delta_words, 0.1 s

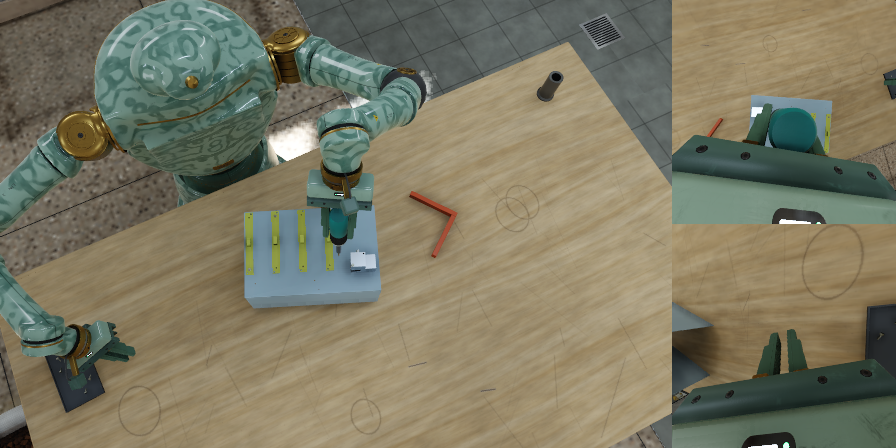R -472 1279 122, 47 88 -8, -76 35 -55, 11. L 2 974 314, -3 88 -47, -100 1 8, 33. Base. Camera 1384, 0 95 32, 100 0 0

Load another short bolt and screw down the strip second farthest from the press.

R left 45 down 19 near 23 tipaway 5 cw 7 tipleft 10 L right 37 down 2 away 10 tipaway 0 close 33 B500500500
